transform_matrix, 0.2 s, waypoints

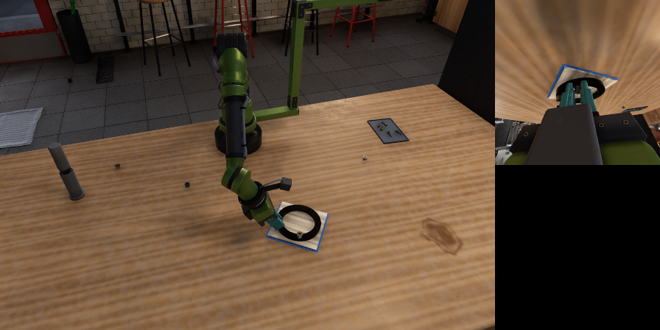R 428 1 38, -2 49 -87, -100 1 3, 15. Camera 1023 -227 782, -74 19 -65, 26 96 -2
matrix: -0.027 -0.999 -0.019 0.428 -0.874 0.014 0.486 0.001 -0.486 0.029 -0.874 0.038; gripper: 0.015

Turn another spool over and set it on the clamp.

matrix: -0.027 -0.999 -0.018 0.427 -0.876 0.016 0.483 0.000 -0.482 0.029 -0.876 0.036; gripper: 0.009
